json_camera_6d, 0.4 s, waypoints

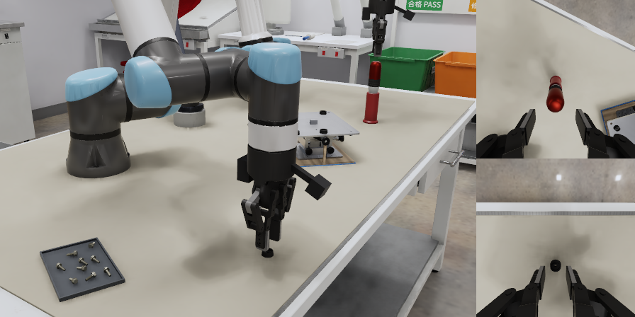R 50 118 808, -1 94 34, -56 28 -78, 32. L 421 -334 1501, -1 94 35, -17 34 -92, 60. Camera 433, 0 -94 -34
{"right": {"position": [0.050, 0.118, 0.808], "rotation": [0.831, 0.201, -0.518, -0.556, 0.277, -0.784], "gripper": 0.032}, "left": {"position": [0.421, -0.334, 1.501], "rotation": [0.985, 0.067, -0.159, -0.173, 0.343, -0.923], "gripper": 0.060}}

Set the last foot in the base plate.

{"right": {"position": [0.050, 0.134, 0.814], "rotation": [0.831, 0.191, -0.522, -0.556, 0.276, -0.784], "gripper": 0.032}, "left": {"position": [0.420, -0.334, 1.501], "rotation": [0.985, 0.067, -0.159, -0.172, 0.343, -0.923], "gripper": 0.060}}
